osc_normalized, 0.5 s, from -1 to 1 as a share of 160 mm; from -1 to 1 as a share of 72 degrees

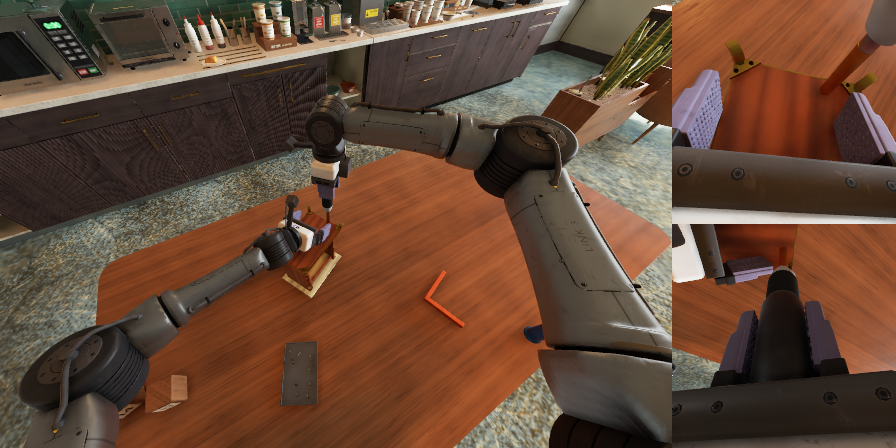R 597 -204 353, 1 1 -100, 73 -69 -1, 34. L 615 -150 212, 50 -74 -45, -83 -56 0, 94. Base. Head -27 54. Camera 226 -33 759, 52 -27 -81, -45 -89 0

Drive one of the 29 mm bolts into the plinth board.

[0.006, 0.001, 0.001, 0.000, 0.000, 0.000, 1.00, 0.000, 0.000, 0.000, 0.000, 0.000, 0.000, -1.00, 0.000, 0.000, 0.000, 0.000, 0.000]
